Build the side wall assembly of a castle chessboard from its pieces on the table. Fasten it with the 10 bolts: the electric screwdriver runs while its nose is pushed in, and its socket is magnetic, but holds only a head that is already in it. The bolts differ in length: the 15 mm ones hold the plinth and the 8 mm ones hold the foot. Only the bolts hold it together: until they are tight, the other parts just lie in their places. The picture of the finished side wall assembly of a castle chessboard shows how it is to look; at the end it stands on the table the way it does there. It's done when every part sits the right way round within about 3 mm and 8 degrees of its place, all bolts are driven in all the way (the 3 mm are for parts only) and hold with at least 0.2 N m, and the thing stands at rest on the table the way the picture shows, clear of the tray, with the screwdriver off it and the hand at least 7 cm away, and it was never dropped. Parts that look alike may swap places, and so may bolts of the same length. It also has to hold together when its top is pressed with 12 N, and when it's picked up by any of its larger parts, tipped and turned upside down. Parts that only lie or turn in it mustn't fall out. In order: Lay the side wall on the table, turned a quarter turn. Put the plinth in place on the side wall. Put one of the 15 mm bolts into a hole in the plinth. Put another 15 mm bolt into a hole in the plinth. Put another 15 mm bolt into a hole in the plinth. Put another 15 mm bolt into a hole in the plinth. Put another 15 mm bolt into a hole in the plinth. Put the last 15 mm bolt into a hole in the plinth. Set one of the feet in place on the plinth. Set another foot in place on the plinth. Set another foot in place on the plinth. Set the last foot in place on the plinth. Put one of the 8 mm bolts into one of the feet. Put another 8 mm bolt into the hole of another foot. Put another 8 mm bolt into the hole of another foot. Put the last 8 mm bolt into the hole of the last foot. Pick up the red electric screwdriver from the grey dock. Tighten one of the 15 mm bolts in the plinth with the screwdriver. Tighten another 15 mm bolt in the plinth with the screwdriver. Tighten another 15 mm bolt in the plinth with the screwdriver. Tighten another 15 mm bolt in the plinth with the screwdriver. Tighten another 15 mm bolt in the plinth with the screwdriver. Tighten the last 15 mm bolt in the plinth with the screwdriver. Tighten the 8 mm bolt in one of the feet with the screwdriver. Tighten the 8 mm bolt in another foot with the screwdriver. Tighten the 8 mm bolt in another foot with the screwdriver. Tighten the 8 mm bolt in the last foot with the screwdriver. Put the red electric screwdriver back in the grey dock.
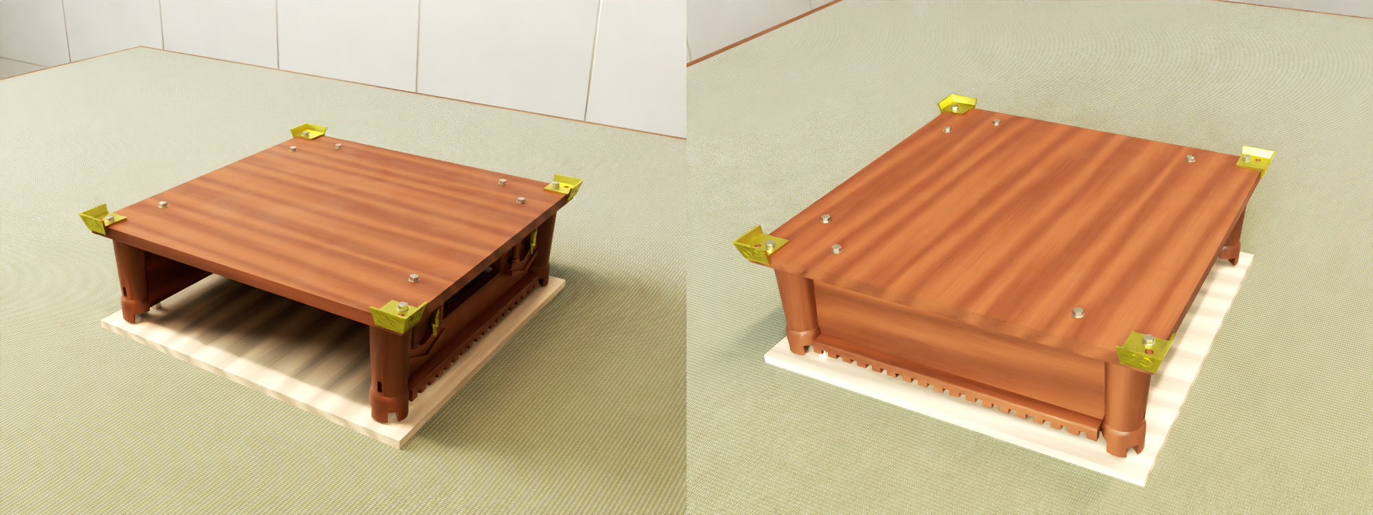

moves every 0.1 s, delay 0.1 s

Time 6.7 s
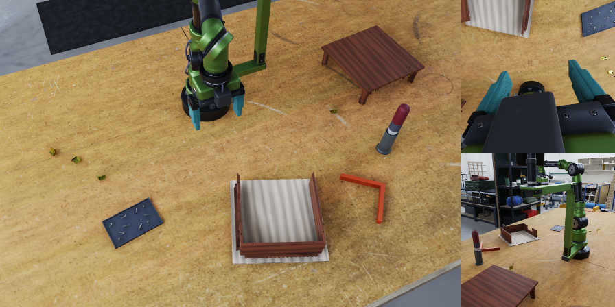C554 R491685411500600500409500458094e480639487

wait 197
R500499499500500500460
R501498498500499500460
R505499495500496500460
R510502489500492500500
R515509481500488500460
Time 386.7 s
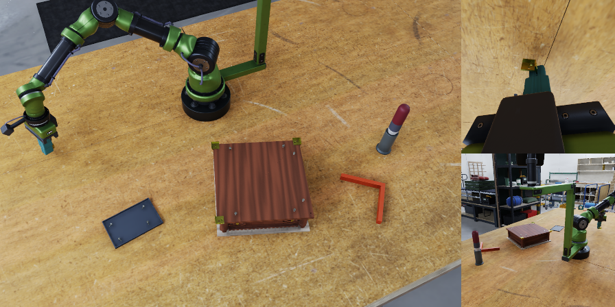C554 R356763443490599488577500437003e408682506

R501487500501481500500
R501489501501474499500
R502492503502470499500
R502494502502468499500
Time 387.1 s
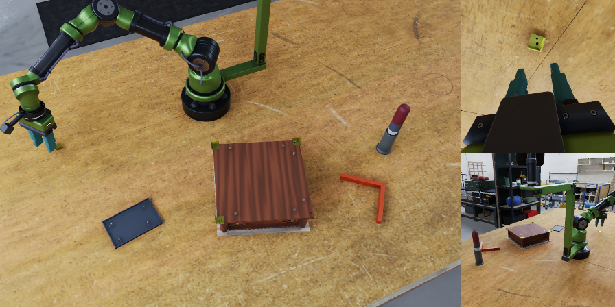C554 R356758443494599487593501464040e409681507

R501496502502467500500
R501497502502466500500
R502498502502466500500
R502498502502467500500
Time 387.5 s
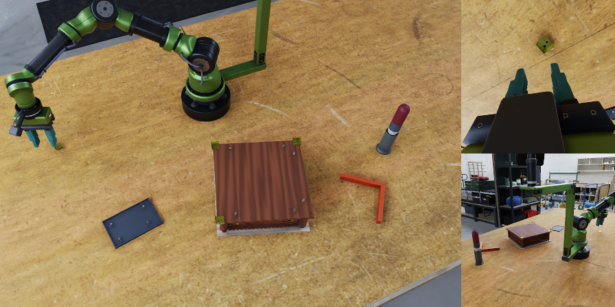C554 R357756444501599489599501513040e408682506

R501498503502467500500
R500498503501467501500
R501499503501467501500
R501500503502467501500
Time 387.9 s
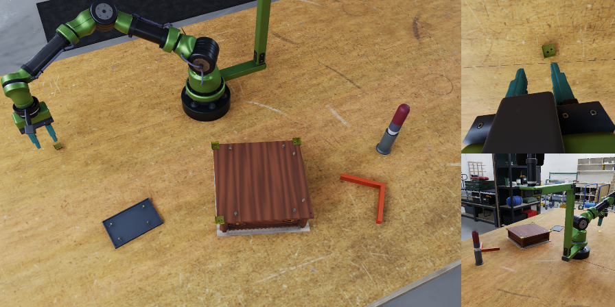C554 R358755445504600493581501558040e408683505

R500500502502466501500
R500500502501466501500
R500501503501467502500
R500502502501467502500
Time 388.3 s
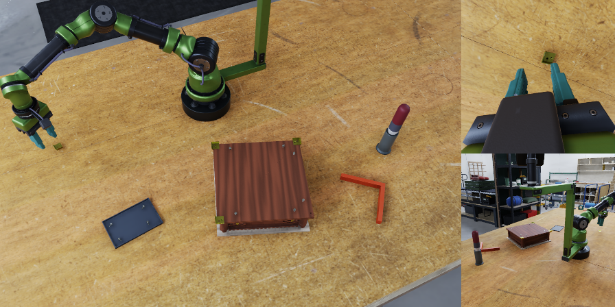C554 R358755446505600498543500590040e407683503

R500502502500467502500
R500503502500467502500
R499504502500467502500
R499505502500468501500
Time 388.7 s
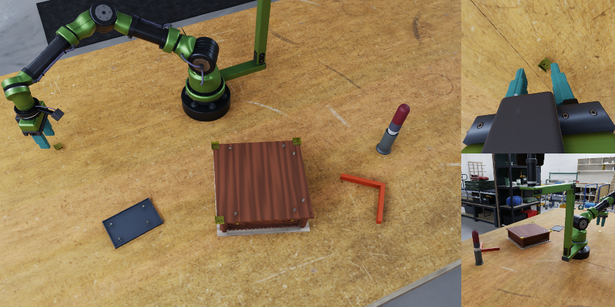C554 R358756447502600500494500600040e407683503

R500506502500469501500e498506505
R500507501500473501500
R500508500499478501500
R500508500499485501500
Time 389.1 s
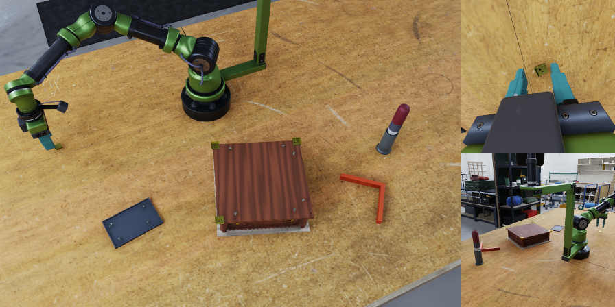C554 R358759448500600501453500588040e407685505

R500506501500492501500
R500504501
hold
hold
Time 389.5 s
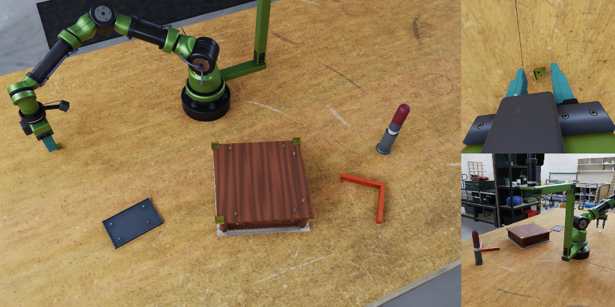C554 R358762448499600500443499582040e406686506

hold
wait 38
R500498500
R500496500
R500492500500504500500
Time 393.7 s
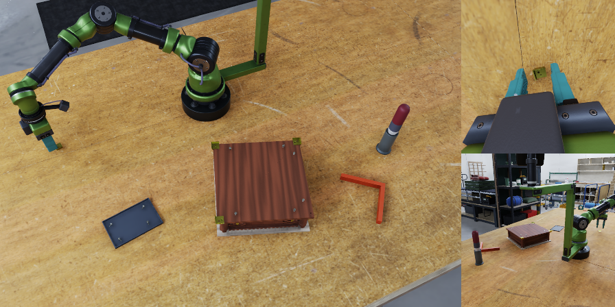C554 R358761448499600500444499583040e406686506

R501490501500509500500
R502493501500518500500
R502497501500526500500
R502500501500531500500
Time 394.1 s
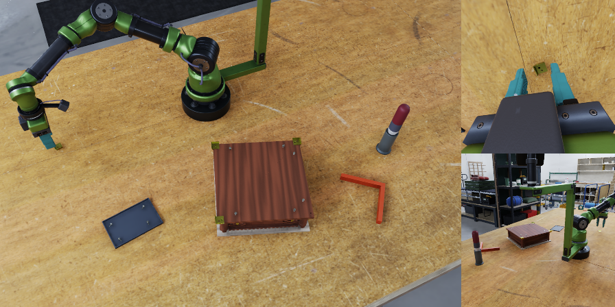C554 R358758448499600500461499592040e407684506

R502501502500534500500
R503502502500535500500
R503502502500535500500
R503502502500535500500
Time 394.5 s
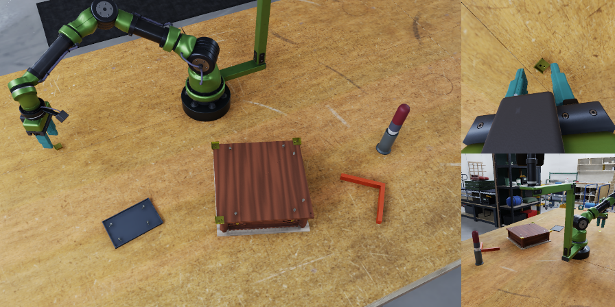C554 R359758449499600500511500599040e408683507

R503501502500535500500
R503502502500534500500
R503502502500533500500
R502502501499528500500
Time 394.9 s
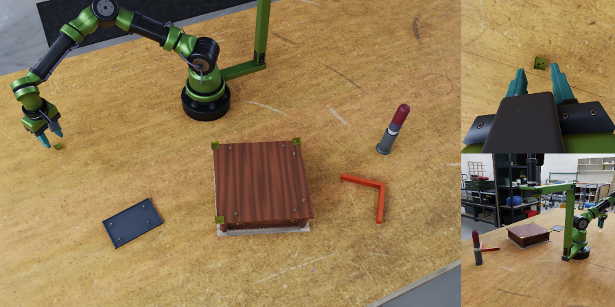C554 R360759450500600501559500581040e408682507

R502502501499523500500
R502502501500515500500
R501501500500508500500
R500501500500503500500
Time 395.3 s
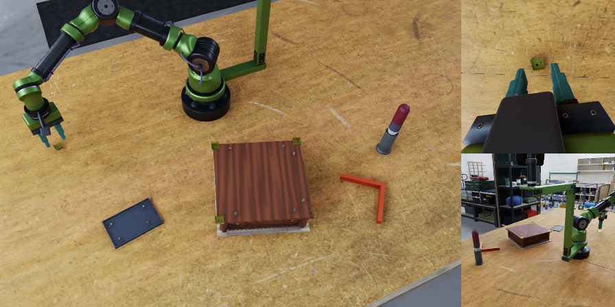C554 R361760450499600500580500560040e409681508

R500500500500501500500
hold
R500500500
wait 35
R500500500500500500494
R500502500
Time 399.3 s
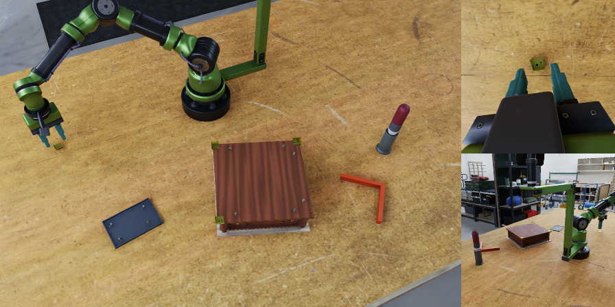C554 R361760450499600500581501559040e409681508

R500504499
R500507499500500500504
R499510499
R499511500500499500500
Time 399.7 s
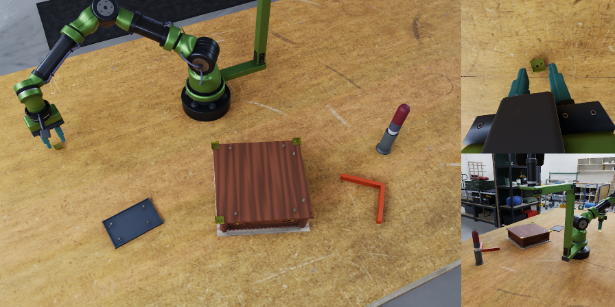C554 R361762450499600500581501559034e408682508

R500509500
R500507500500500500500
R500505499
R500504499
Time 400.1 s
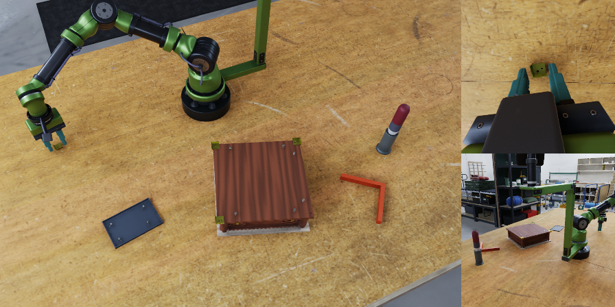C554 R361766450499600500581500559034e407684508

R500503500
R500502501
R500502501
hold
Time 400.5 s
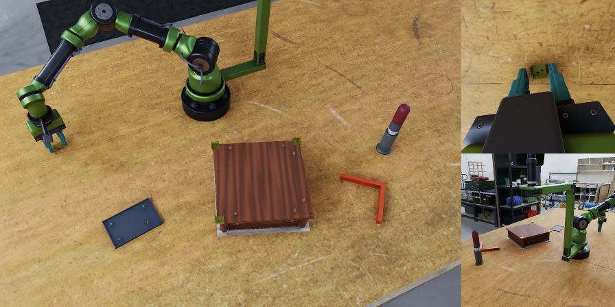C554 R361767450499600500581500559034e407685507

hold
R500500500500500500466
hold
hold
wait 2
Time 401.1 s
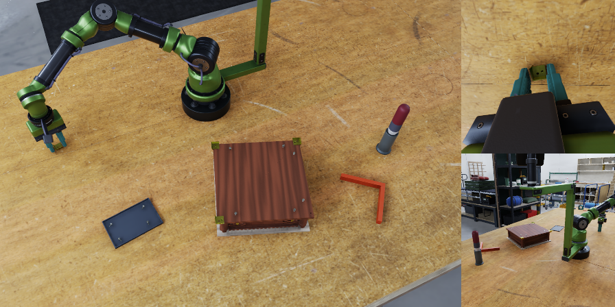C554 R361768450500600500581500559024e407685508

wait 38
R500499500
R500497500
R500494499
R502491499
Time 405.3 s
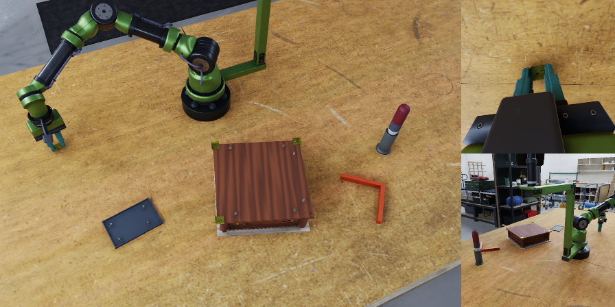C554 R361767450499600500581500559023e407685508

R507488499e503494504
R515486497
R524487494
R535488490
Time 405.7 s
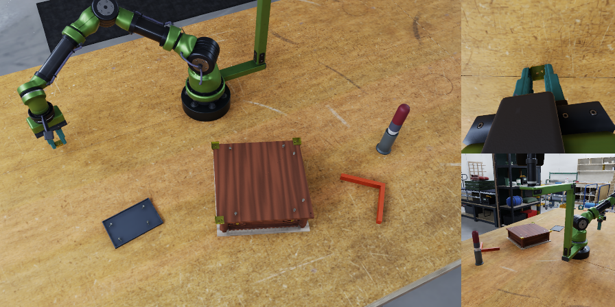C554 R364762449499600500581501559023e409682509

R543491488
R548495488
R549498488
R549498489
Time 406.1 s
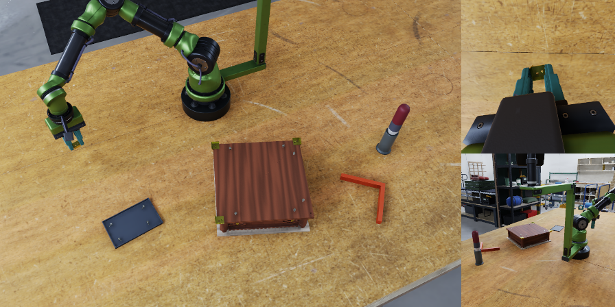C554 R382758445499600500580501559023e413674511

R549498489
R550499488e505492496
R550501487
R548504488
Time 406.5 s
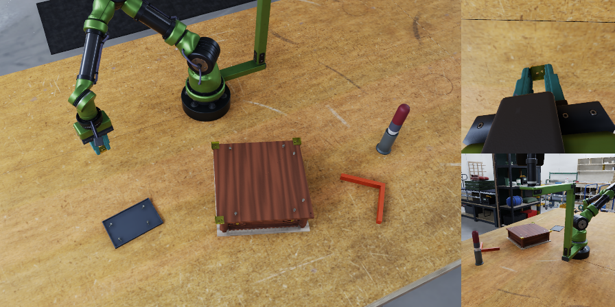C554 R403758440499600500581501559023e417669510

R546507488
R542510489
R534512491
R522513494
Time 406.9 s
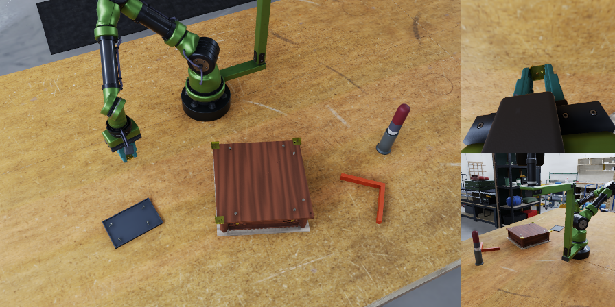C554 R423761435499600500580501559023e418667503

R512512496e493509492
R504510498
R501507499e493510499
R500505500
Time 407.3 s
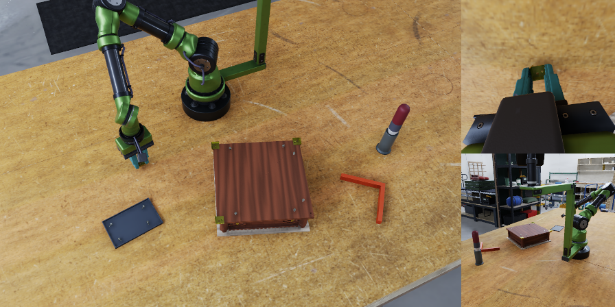C554 R430766433500600500581501559023e416670499

R500504500e494508502
hold
R500501500
hold
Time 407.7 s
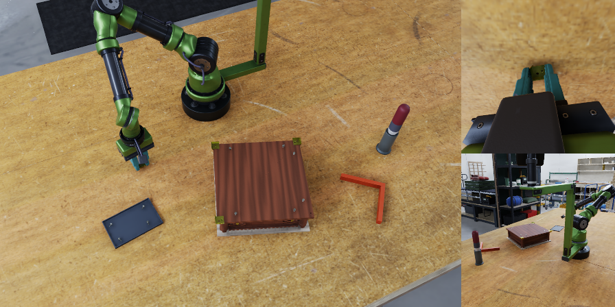C554 R430768433500600500581500559023e413673499

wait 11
R500500500500500500514
R500500500500500500511
hold
hold
hold
hold
hold
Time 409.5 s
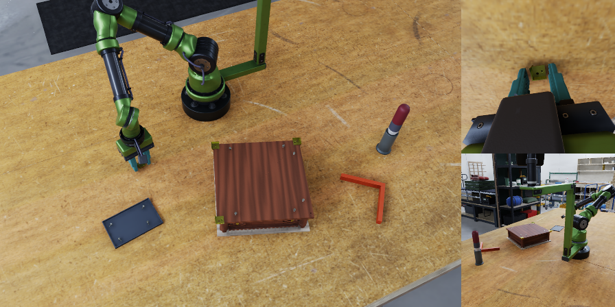C554 R430768433500600500581501559034e413673499

R500498500
R500494500
R500489500
R500487500500500500506
R500487501
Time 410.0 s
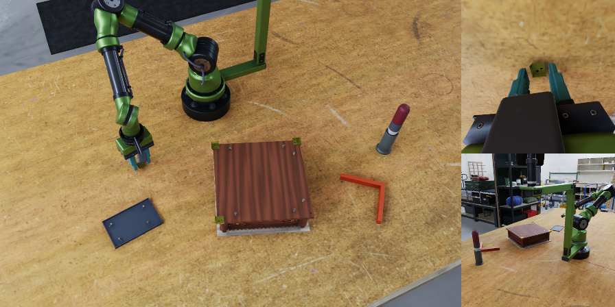C554 R430765433499600500580501559034e414671500

R500489501
R500493500
R500496499
hold
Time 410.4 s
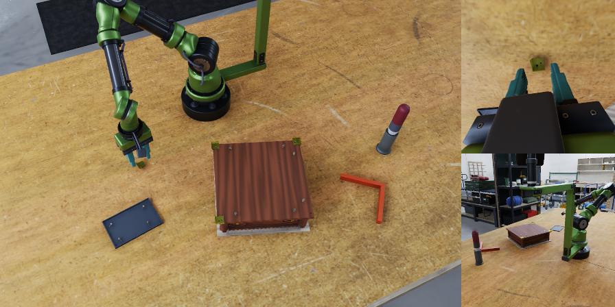C554 R430761433500600500580501559040e416669502

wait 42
R500500500500500500494
R500501500
R500503500500501500500
R500507500500502500504
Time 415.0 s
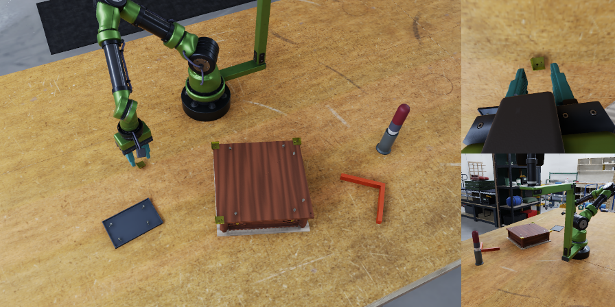C554 R430760433500600500580501559040e416669502

R499510500500502500500
R499510500
R500509500500501500500
R500508500
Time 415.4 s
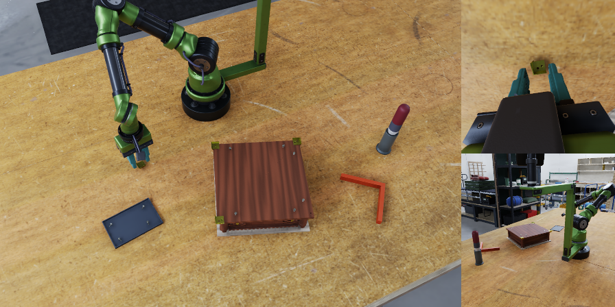C554 R430764433500600500582500557034e415670500

R500506500
R500504500
R500503500
R500503499
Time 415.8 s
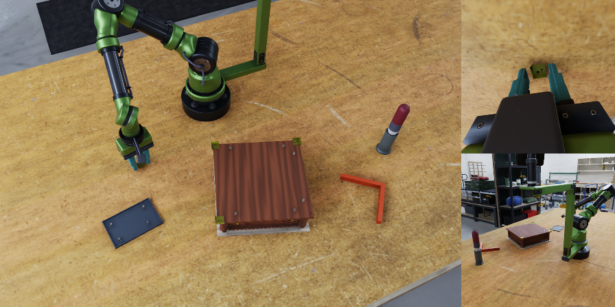C554 R430767433500600500582500557034e414672499

hold
hold
R500500500500500500466
hold
hold
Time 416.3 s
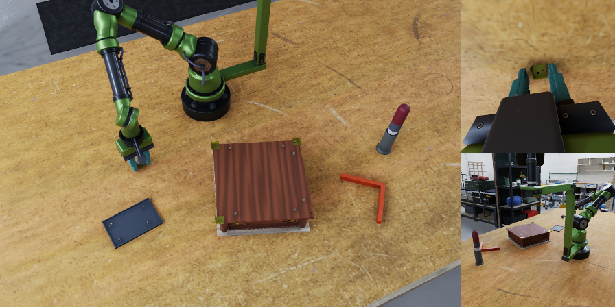C554 R430767433500600500582500557034e414672499

hold
hold
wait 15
R500498500
R499495500
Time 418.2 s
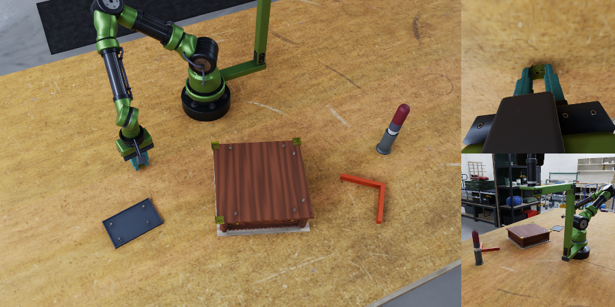C554 R430767433500600500582500557023e414672499

R499490500
R498484499500500501500e504494506
R494476497499501502500
R489469493497502503500
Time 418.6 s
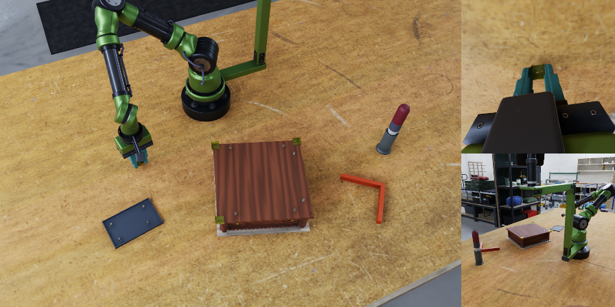C554 R429763433499600500582501557023e415670500

R484462490496503505500
R482458488495503506500
R482455488495503507500e516484510
R483453489494502507500
